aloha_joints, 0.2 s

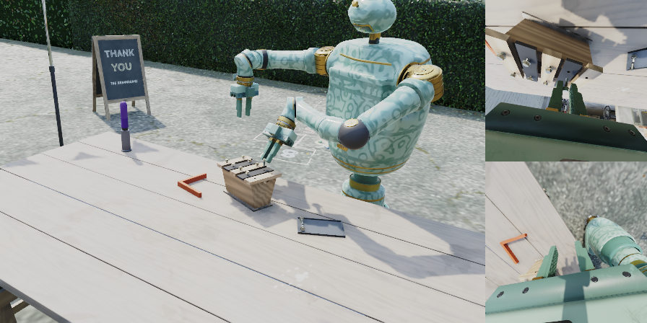R joints 84 66 -74 118 127 -118 -8, 418 -309 236, 0 0 -100, -99 -17 0, 34. L joints 72 6 -87 101 75 -133 151, 490 -9 161, 62 17 -77, -26 96 0, 14. Torso joints 324. Base. Camera 1235 1123 692, -46 -80 -38, -87 48 4
[1.258, 0.108, -1.522, 1.765, 1.309, -2.322, 2.628, 0.12, 1.465, 1.149, -1.286, 2.068, 2.215, -2.067, -0.142, 0.31, 0.324, 0.000, 0.000, 0.000]

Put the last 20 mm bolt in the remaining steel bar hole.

[1.245, 0.106, -1.536, 1.753, 1.278, -2.301, 2.616, 0.00, 1.465, 1.150, -1.286, 2.068, 2.215, -2.066, -0.143, 0.31, 0.324, 0.000, 0.000, -0.001]
